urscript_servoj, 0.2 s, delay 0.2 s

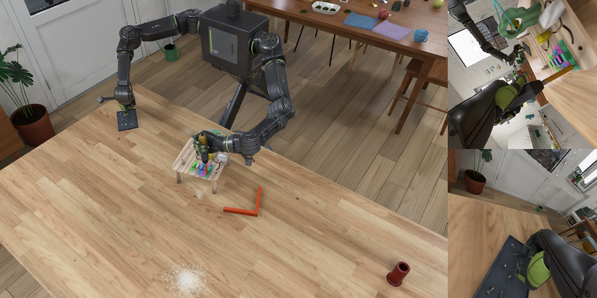R joints 88 34 -116 74 -92 100 -12, 480 -325 775, 0 0 -100, -61 -79 0, 1, tips 18 35 106, 18 59 108, 6 43 74, -10 40 66, -21 39 59. L joints 60 40 -28 54 115 -79 -152, 655 275 994, 83 -47 -30, 51 86 8, 0, tips 64 -96 79, 21 -36 80, 5 -29 62, -11 -29 59, -28 -38 68. Torso joints 358. Base. Camera 1253 895 1890, -55 -43 -71, -60 80 -2
servoj([1.5392, 0.5977, -2.0216, 1.2951, -1.6065, 1.7378, -0.2088]) # right
rq_move(253) # right
set_thumb([0.018, 0.035, 0.106]) # right
set_index([0.018, 0.059, 0.108]) # right
set_middle([0.006, 0.043, 0.074]) # right
set_ring([-0.010, 0.040, 0.066]) # right
set_little([-0.021, 0.039, 0.059]) # right
servoj([1.0489, 0.6935, -0.4865, 0.9496, 2.0011, -1.3735, -2.6604]) # left
rq_move(255) # left
set_thumb([0.064, -0.096, 0.079]) # left
set_index([0.021, -0.036, 0.080]) # left
set_middle([0.005, -0.029, 0.062]) # left
set_ring([-0.011, -0.029, 0.059]) # left
set_little([-0.028, -0.038, 0.068]) # left
set_torso([0.358])
set_base([0.000, 0.000, 0.0000])

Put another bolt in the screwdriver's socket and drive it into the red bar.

servoj([1.5384, 0.5955, -2.0214, 1.2913, -1.6061, 1.7383, -0.2108]) # right
set_index([0.018, 0.058, 0.107]) # right
set_ring([-0.010, 0.040, 0.065]) # right
set_little([-0.021, 0.040, 0.059]) # right
servoj([1.0401, 0.6846, -0.4832, 0.9288, 2.0008, -1.3741, -2.6886]) # left
set_thumb([0.064, -0.096, 0.080]) # left
set_index([0.021, -0.035, 0.076]) # left
set_middle([0.005, -0.030, 0.060]) # left
set_ring([-0.012, -0.030, 0.056]) # left
set_little([-0.028, -0.039, 0.067]) # left
